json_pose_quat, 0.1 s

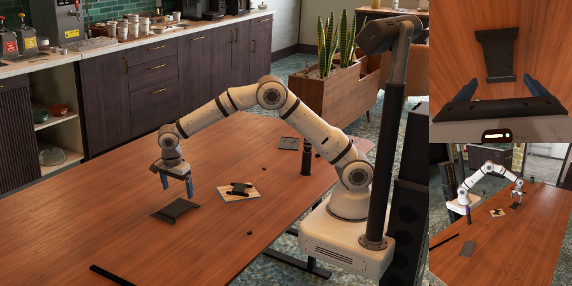R 585 315 82, 0 -17 -98, 100 0 0, 104. Base. Camera -446 1516 930, 54 -75 -39, -81 -58 0
{"arm": {"position": [0.585, 0.315, 0.082], "rotation": [0.063, 0.705, 0.704, -0.061], "gripper": 0.104}, "base": [0.000, 0.000, 0.000]}

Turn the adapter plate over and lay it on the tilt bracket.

{"arm": {"position": [0.584, 0.318, 0.075], "rotation": [0.052, 0.706, 0.705, -0.051], "gripper": 0.098}}
